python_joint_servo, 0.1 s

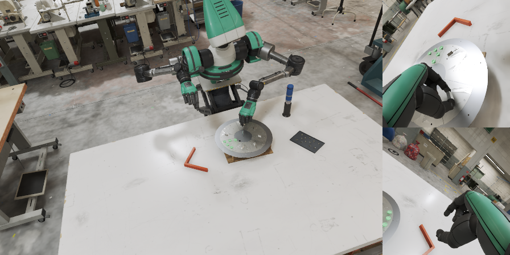R joints 63 91 -24 132 63 -62 49, 528 -300 272, 42 0 -91, 91 0 42, 18, tips 15 24 124, 15 70 125, 6 43 74, -10 40 66, -21 39 60. L joints 93 35 -82 109 65 -58 28, 515 -40 66, 1 -5 -100, -65 76 -4, 6, tips 15 -31 124, 16 -58 126, 7 -45 63, -10 -43 56, -22 -42 51. Torso joints 142. Base. Camera 1569 -506 1064, -75 12 -66, 26 96 -13
right.servo_j([1.095, 1.582, -0.416, 2.308, 1.094, -1.083, 0.857])
right.gripper.move(0.018)
right.move_thumb(0.015, 0.024, 0.124)
right.move_index(0.015, 0.070, 0.125)
right.move_middle(0.006, 0.043, 0.074)
right.move_ring(-0.010, 0.040, 0.066)
right.move_little(-0.021, 0.039, 0.060)
left.servo_j([1.622, 0.606, -1.428, 1.905, 1.127, -1.016, 0.494])
left.gripper.move(0.006)
left.move_thumb(0.015, -0.031, 0.124)
left.move_index(0.016, -0.058, 0.126)
left.move_middle(0.007, -0.045, 0.063)
left.move_ring(-0.010, -0.043, 0.056)
left.move_little(-0.022, -0.042, 0.051)
torso.move(0.142)
base.move(0.000, 0.000, 0.000)

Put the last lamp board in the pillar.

right.servo_j([1.095, 1.577, -0.415, 2.306, 1.093, -1.086, 0.855])
right.move_index(0.015, 0.069, 0.125)
right.move_middle(0.006, 0.044, 0.074)
left.servo_j([1.619, 0.607, -1.429, 1.897, 1.128, -1.011, 0.485])
left.gripper.move(0.000)
left.move_thumb(0.016, -0.041, 0.121)
left.move_index(0.018, -0.046, 0.122)
left.move_ring(-0.011, -0.042, 0.056)
left.move_little(-0.021, -0.041, 0.051)
